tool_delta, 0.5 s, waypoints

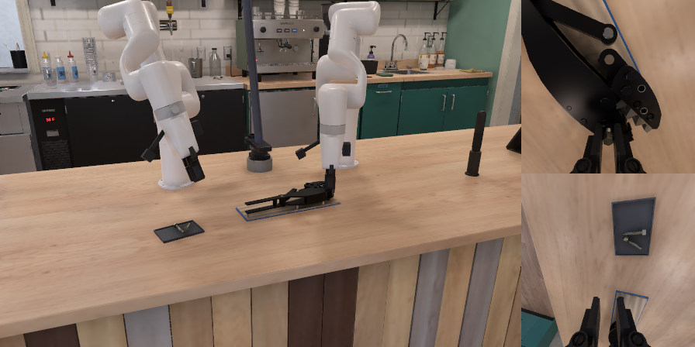R -173 337 1007, 32 95 -6, -44 20 87, 19. L 209 435 1199, 0 100 -1, 12 1 99, 13. Camera 1268, 0 32 95, 100 1 0

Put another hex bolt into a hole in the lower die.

R500500500 L500500500500500500515
